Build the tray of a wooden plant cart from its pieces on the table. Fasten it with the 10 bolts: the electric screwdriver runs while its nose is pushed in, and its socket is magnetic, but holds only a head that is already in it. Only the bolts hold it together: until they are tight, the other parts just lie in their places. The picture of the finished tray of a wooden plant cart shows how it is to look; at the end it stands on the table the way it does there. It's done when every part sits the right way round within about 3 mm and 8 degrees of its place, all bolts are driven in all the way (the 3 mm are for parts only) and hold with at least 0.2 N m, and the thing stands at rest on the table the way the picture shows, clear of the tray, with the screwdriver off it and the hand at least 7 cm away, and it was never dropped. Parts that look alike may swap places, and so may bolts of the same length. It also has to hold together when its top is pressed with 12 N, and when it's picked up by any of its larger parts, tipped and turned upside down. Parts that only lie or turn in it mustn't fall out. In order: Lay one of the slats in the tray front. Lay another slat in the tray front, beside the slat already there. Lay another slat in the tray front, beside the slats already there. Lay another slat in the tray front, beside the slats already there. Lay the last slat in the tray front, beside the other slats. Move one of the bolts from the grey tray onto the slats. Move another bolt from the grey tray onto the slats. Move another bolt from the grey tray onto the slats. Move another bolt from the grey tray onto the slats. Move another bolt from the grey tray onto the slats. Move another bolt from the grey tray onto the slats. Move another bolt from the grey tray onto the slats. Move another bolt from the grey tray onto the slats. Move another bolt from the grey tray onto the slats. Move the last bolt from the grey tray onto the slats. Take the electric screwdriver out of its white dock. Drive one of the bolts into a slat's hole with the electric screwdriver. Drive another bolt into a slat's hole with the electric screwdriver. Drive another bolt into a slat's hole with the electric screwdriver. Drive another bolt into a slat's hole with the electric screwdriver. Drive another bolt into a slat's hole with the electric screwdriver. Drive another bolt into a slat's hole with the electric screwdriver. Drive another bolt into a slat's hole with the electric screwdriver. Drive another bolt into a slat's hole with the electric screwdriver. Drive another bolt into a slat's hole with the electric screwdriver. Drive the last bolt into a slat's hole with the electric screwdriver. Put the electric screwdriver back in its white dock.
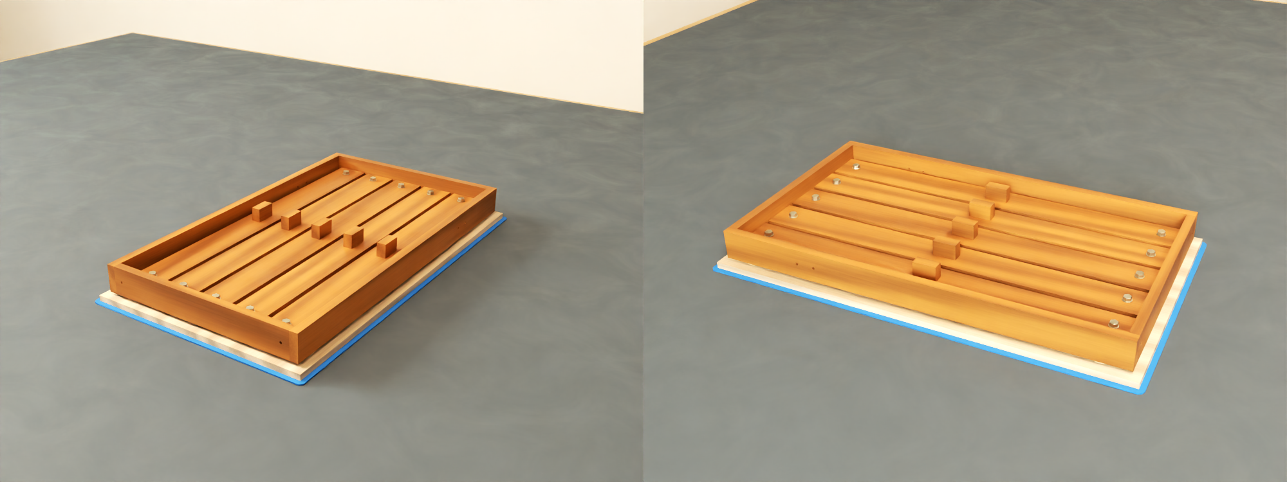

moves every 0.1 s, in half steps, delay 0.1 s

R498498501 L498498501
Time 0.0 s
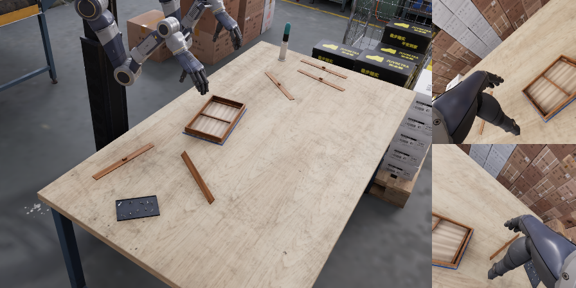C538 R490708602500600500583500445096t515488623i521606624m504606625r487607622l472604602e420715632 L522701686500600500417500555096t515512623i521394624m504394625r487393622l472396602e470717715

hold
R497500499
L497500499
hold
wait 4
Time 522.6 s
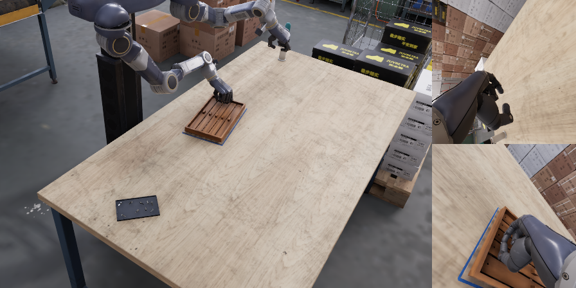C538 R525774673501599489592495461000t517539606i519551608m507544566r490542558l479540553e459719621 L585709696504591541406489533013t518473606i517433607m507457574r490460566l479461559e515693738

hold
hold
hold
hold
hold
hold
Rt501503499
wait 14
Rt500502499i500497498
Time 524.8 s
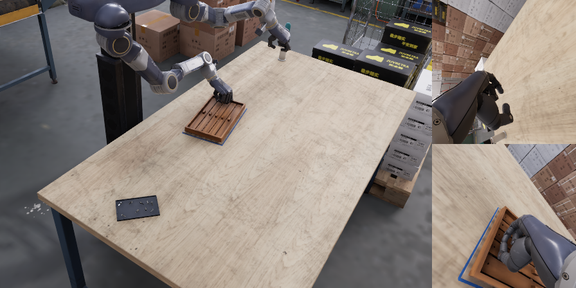C538 R525774673501599489592495461000t518539606i519551608m507544566r490542558l479540553e459719621 L585709696504591541406489533013t518473606i517433607m507457574r490460566l479461559e515693738

Rt500501500i500499500
Rt500499500i500501500
Rt500498500i500502500
Rt500496500i500504500
Rt500491500i499511500m500500502r500500502l500500502
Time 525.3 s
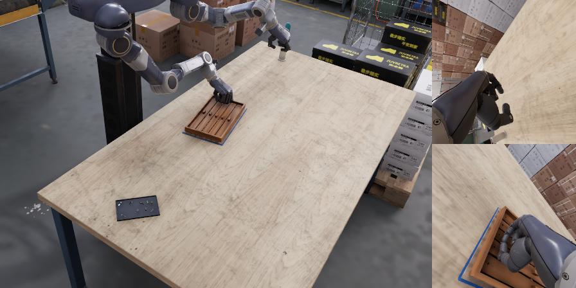C538 R525774673501599489592495461000t518538606i519552608m507544566r490542558l479540553e459719621 L585709696504591541406489533013t518473606i517433607m507457574r490460566l479461559e515693738

Rt499488501i498514500m500500505r500499505l500499504
Rt500491501m500500506r500499505l500499505
Rt500496500i499506500m500500506r500499505l500499504
Rr500499503
hold
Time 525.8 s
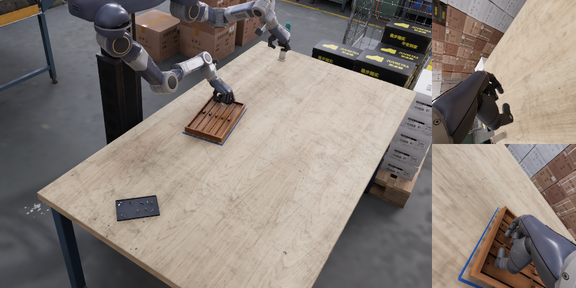C538 R525774673501599489592495461014t517526607i517567608m507544573r490541564l479539558e459719621 L585709696504591541406489533013t518473606i517433607m507457574r490460566l479461559e515693738

Rl500500501
Rr500500501
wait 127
R497488499
R497476499t500503500i500497500
R500460500t500505500i500495500
R500448496
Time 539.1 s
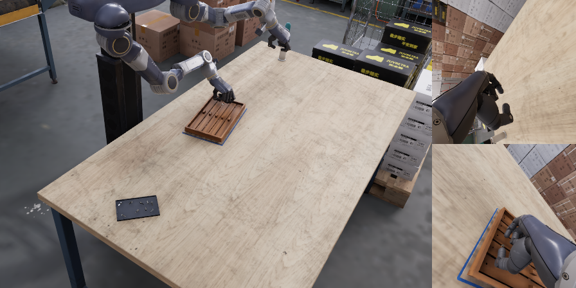C538 R525772673501599490592495462013t517527607i517567608m507544574r490540566l479539560e459719621 L585709696504591541406489533013t518473606i517433607m507457574r490460566l479461559e515693738

R501440476i501496500
R504442450t500502500
R505452426i500498500
R504462410502500499500t500498499
R503470404t501503498i501495498m500500499r500500498l500500499
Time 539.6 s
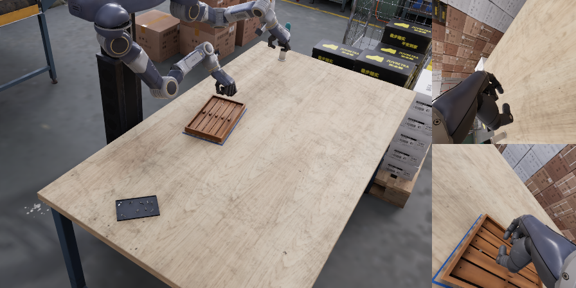C538 R527757663501599490592495461005t518532607i518561608m507544574r490540566l479539560e459722613 L585709696504591541406489533013t518473606i517433607m507457574r490460566l479461559e515693738

R500472403500502500500t501507496i502492496m500500497r500500497l500500497 L497498499
R496474401500502500500t501508497i502492496l501500497
R493476400500502500500t499499502i499504502m499500502r500500502l500500501
R489478400t499496503r500500502l500500502
R486480403500502500500m500500503
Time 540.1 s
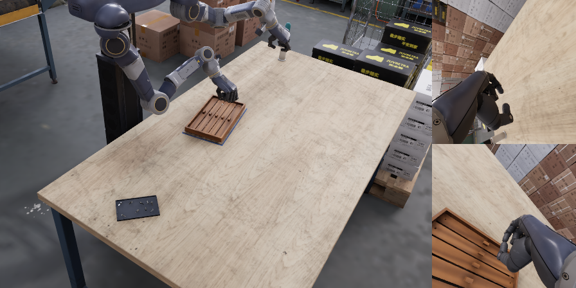C538 R527750636501600491592496461000t518538604i520554605m506544571r490540564l479539557e451729598 L585709696504591541406489533013t518473606i517433607m507457574r490460566l479461559e514693738

R481482403502502499500l500500501
R478484402
R476486402
R473490401500502500500
R470492403
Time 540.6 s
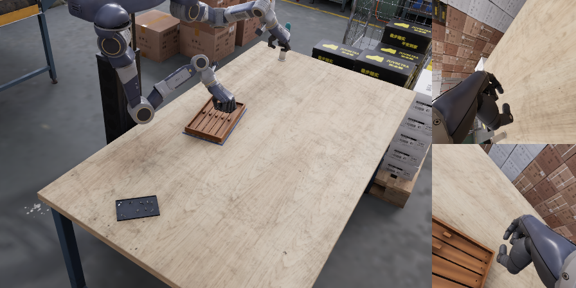C538 R522745609502600493591496460003t517534606i518561608m506544574r490540566l479539560e437734591 L585709696504591541406489533013t518473606i517433607m507457574r490460566l479461559e514693738

R468494404
R465494404502500499500
R462496403
R458500404500502500500
R456502405500502500500
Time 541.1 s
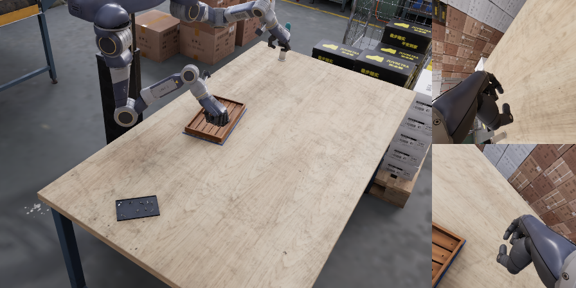C538 R514744582502600494591496459003t517534606i518561608m506544574r490540566l479539560e424737590 L585709696504591541406489533013t518473606i517433607m507457574r490460566l479461559e514693738

R456504407502502499500
R454506408
R451508411
R447510413
R447512413502502499500
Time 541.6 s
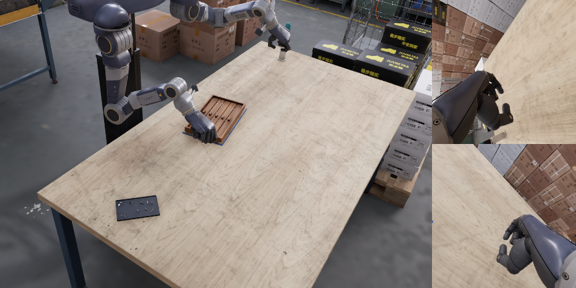C538 R501745557502600495591496458003t517534606i518561608m506544574r490540566l479539560e416737594 L585709696504591541406489533013t518473606i517433607m507457574r490460566l479461559e514693738

R445514414
R442518416
R440520420
R436524422500502500500
R436526425
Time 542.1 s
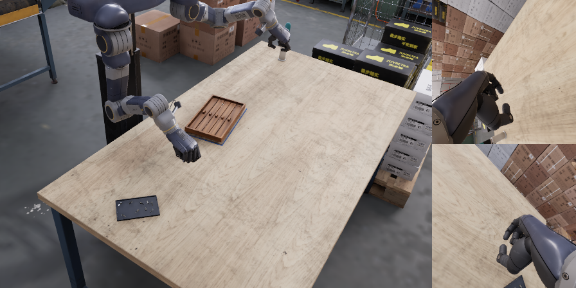C538 R487750534502600496590496457003t517534606i518561608m506544574r490540566l479539560e417737596 L585709696504591541406489533013t518473606i517433607m507457574r490460566l479461559e514693738

R435528427502502499500
R433532429
R430534431
R429536433
R428538439502502499500
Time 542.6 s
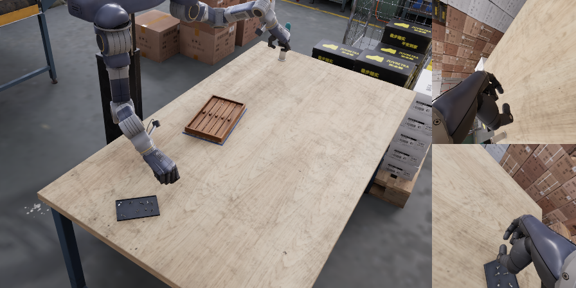C538 R469758514503600497590496456003t517534606i518561608m506544574r490540566l479539560e421737591 L585709696504591541406489533013t518473606i517433607m507457574r490460566l479461559e514693738

R429540443
R431538451
R439534460
R456526471
R471518480
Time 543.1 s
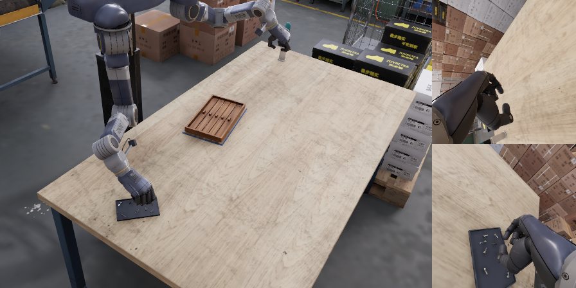C538 R450769499504600498589496455003t517534606i518561608m506544574r490540566l479539560e424736583 L585709696504591541406489533013t518473606i517433607m507457574r490460566l479461559e514693738

R485508491
hold
hold
hold
hold
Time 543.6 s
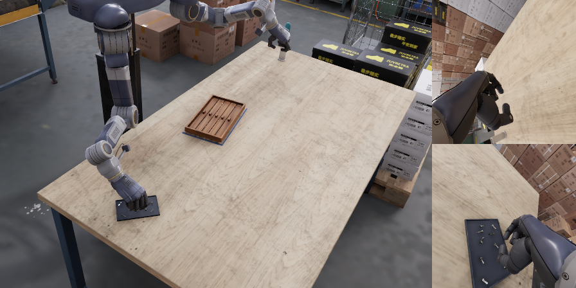C538 R447771497503600498589496455003t517534606i518561608m506544574r490540566l479539560e425735581 L585709696504591541406489533013t518473606i517433607m507457574r490460566l479461559e514693738

R497500499
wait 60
R498502501
R498512501503498501500
R498522501503496501500
R499526498500496500500
R500526500
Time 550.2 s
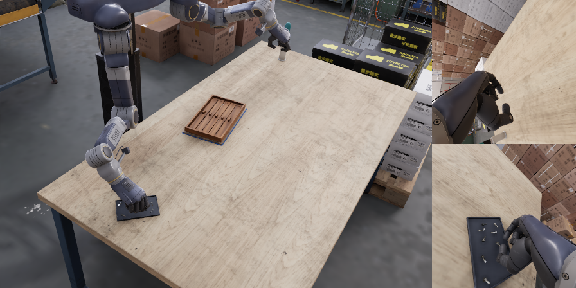C538 R447775497503600499590497457003t517534606i518561608m506544574r490540566l479539560e425735580 L585709696504591541406489533013t518473606i517433607m507457574r490460566l479461559e514693738

R500520500500498500500
R498514501
R497508499
R498508501
hold
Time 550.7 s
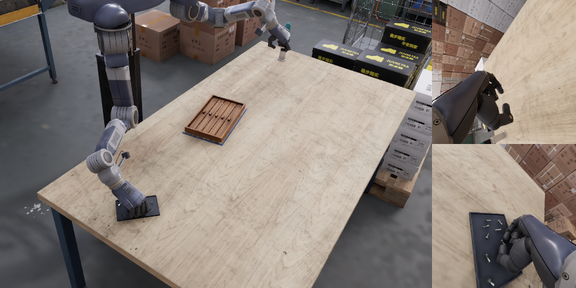C538 R447779497503600499591497458003t517534606i518561608m506544574r490540566l479539560e425735580 L585709696504591541406489533013t518473606i517433607m507457574r490460566l479461559e514693738

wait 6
Rt500505500i500495500
hold
hold
Ri500495500
hold
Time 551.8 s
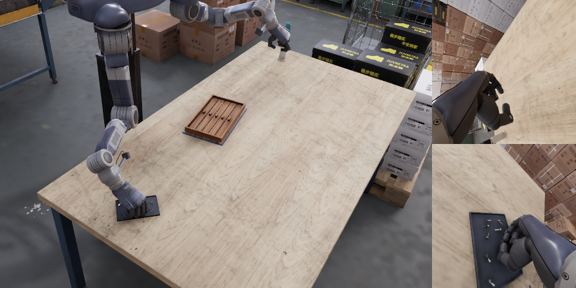C538 R447779497503600499591497458000t517538606i519556607m507544574r490540566l479539560e425735581 L585709696504591541406489533013t518473606i517433607m507457574r490460566l479461559e514693738

Ri500496500
Rt500503500
Rt500499500i500499500
Rt501502499i501498499m500500498r500500499l500500499
Rt501504497i501495497m500500497r500500497l500500497
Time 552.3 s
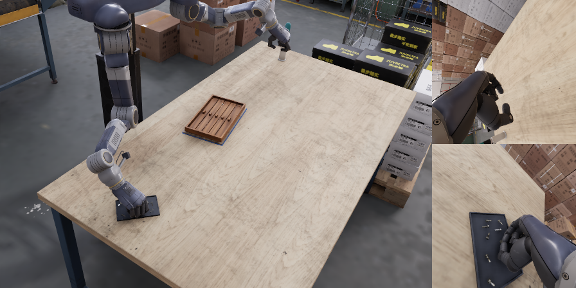C538 R447779497503600499591497458000t517539606i519553608m507544574r490540566l479539560e425735581 L585709696504591541406489533013t518473606i517433607m507457574r490460566l479461559e514693738

Rm500500497l501500497
Rm500500497r500500497
R498500501m500500497r500500497l501501498
R497496499t500502500i500497499m500500497l500500498
R499492498m500500497r500500497l500500498
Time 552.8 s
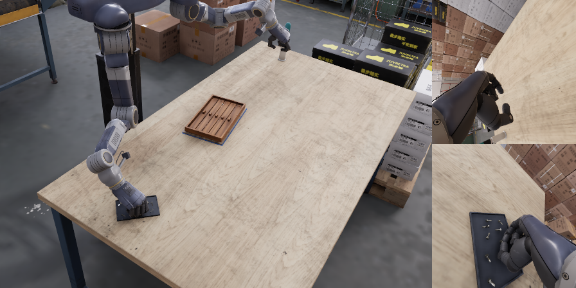C538 R447779497503600499591497458000t518539605i519552607m507544570r490540562l480539556e425735581 L585709696504591541406489533013t518473606i517433607m507457574r490460566l479461559e514693738

R499488498m500500497r500501498l500500498
R500488500t500504498i501496498m500500497
R498488501t500505498i501495497r500501498
R498488501m500501498l500501499
R497488499m500501498r499501498l500501498
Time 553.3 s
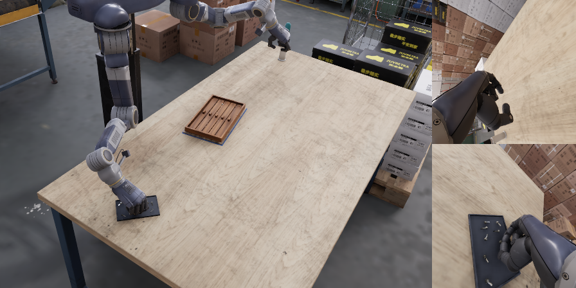C538 R447777497503600499591497458000t518539606i519552608m507544566r490541559l479540553e425735580 L585709696504591541406489533013t518473606i517433607m507457574r490460566l479461559e514693738

R499492498m500501498
Rr499501498l500501499
hold
Rr500501499l500501499
hold
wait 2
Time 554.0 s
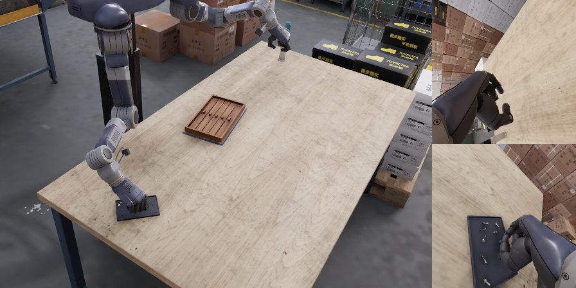C538 R447775497503600499591497458000t517540606i519552608m507545563r490543556l478542551e425735580 L585709696504591541406489533013t518473606i517433607m507457574r490460566l479461559e514693738

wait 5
R498498501
hold
hold
R498496501t501504498
R498484501i501496497
R498474501t501503499
R504468502t500503499i501496498l500500501
R509470504m500500501r500500501
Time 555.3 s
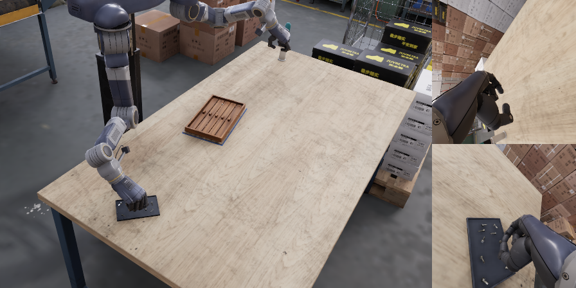C538 R447772497503600499591497458000t518539606i519552608m507545563r490543556l478542551e425735580 L585709696504591541406489533013t518473606i517433607m507457574r490460566l479461559e514693738

R520478509
R531488511i500497498m500499502r500499501l501499501
R544492517502500499500r500499501
R554492522t500502499
R566492529502500499500r500500501l500500501
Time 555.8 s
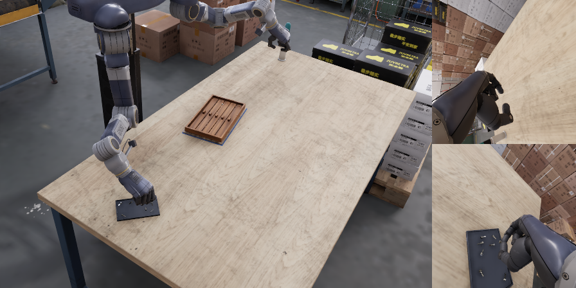C538 R454767499503600499591497458000t517539606i519552608m507544565r490542557l479541552e425735581 L585709696504591541406489533013t518473606i517433607m507457574r490460566l479461559e514693738

R575492536502498496500
R582490543
R583490549502500499500m500500501
R579490554503500498500
R577490558
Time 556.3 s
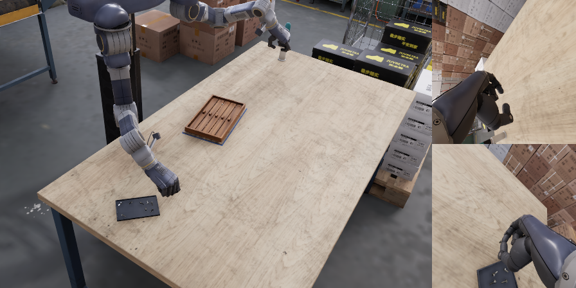C538 R476765510504600501591497458000t517539606i519552608m507544565r490542558l478541553e425736586 L585709696504591541406489533013t518473606i517433607m507457574r490460566l479461559e514693738

R576494563503500498500
R575494566
R572494568
R569496572503498498500
R564496575
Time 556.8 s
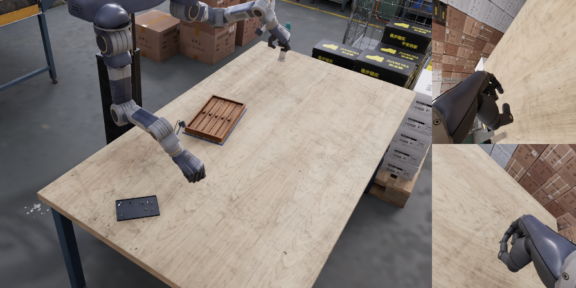C538 R497763527505600503591497458000t517539606i519552608m507544566r490542558l478541553e423737590 L585709696504591541406489533013t518473606i517433607m507457574r490460566l479461559e514693738

R559496579503500498500
R557496582
R553496584502500496500
R550498587
R546498587503498498500
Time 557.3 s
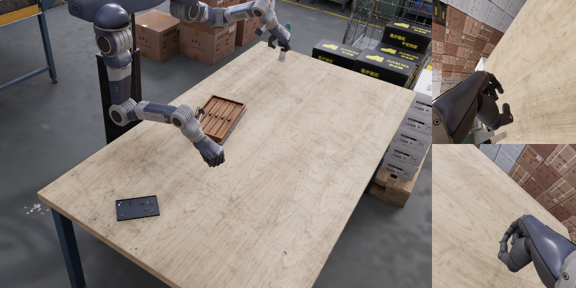C538 R514762550507600506591496459000t517539606i519552608m507544566r490542558l478541553e422737591 L585709696504591541406489533013t518473606i517433607m507457574r490460566l479461559e514693738

R541498588
R538498590503500498500
R534498592503500498500
R531500594
R527502594504500500500
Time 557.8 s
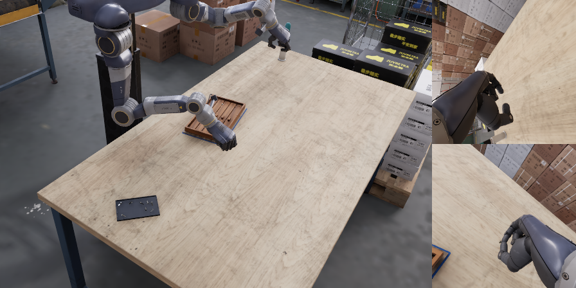C538 R526762575508599508591496459000t517539606i519552608m507544566r490542558l478541553e424737591 L585709696504591541406489533013t518473606i517433607m507457574r490460566l479461559e514693738

R522502595
R516502596503498498500
R511502600
R507502600503500498500
R504504599
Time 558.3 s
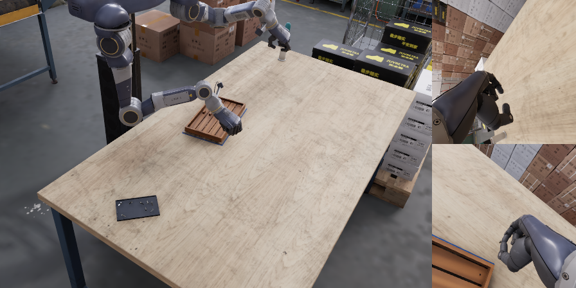C538 R532762602509599511592496460000t517539606i519552608m507544566r490542558l478541553e430736591 L585709696504591541406489533013t518473606i517433607m507457574r490460566l479461559e514693738

R501504599503500498500
R498504598503498498500
R493504597
R487504598503500501500
R479506598504500500500
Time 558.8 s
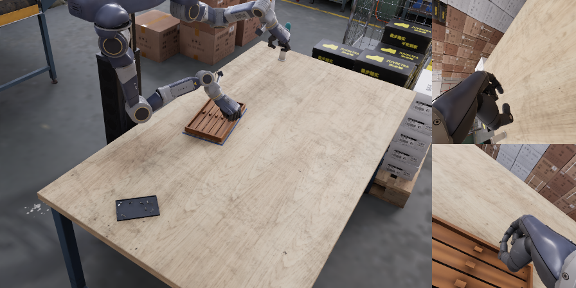C538 R533764629510599513592496460000t517539606i519552608m507544566r490542558l478541553e437734594 L585709696504591541406489533013t518473606i517433607m507457574r490460566l479461559e514693738

R476508596503498498500
R474508590
R475506580502500499500
R476504567503500498500
R476504555i501497497
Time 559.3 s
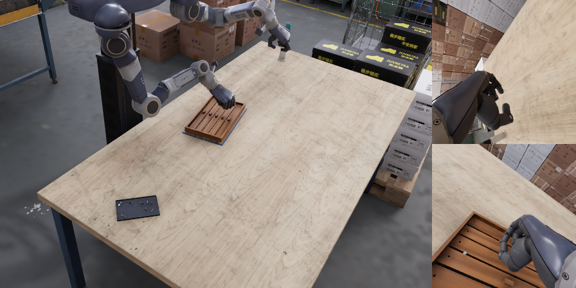C538 R527766655511598515592496460000t517539606i519552608m507544566r490542558l478541553e444732601 L585709696504591541406489533013t518473606i517433607m507457574r490460566l479461559e514693738

R478504544
R482508531
R490516518
R494524509
R495524503
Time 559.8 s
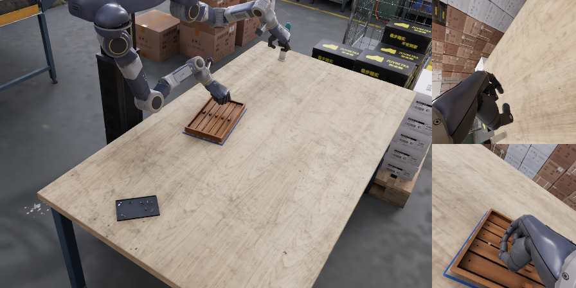C538 R523769666511598516592496460000t518540606i519552608m507544566r490542558l478541553e445731605 L585709696504591541406489533013t518473606i517433607m507457574r490460566l479461559e515693738

R497522499
R498516497
R497510499
hold
hold
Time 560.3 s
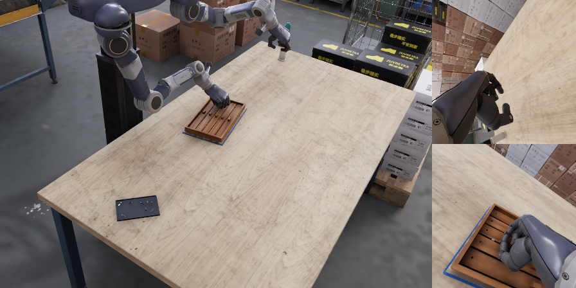C538 R523774666511598517592496461000t518540606i519552608m507544566r490542558l478541553e445731604 L585709696504591541406489533013t518473606i517433607m507457574r490460566l479461559e515693738

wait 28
R496500500
hold
hold
hold
hold
hold
hold
hold
hold
hold
hold
hold
hold
hold
hold
hold
hold
hold
hold
Rt501502500
hold
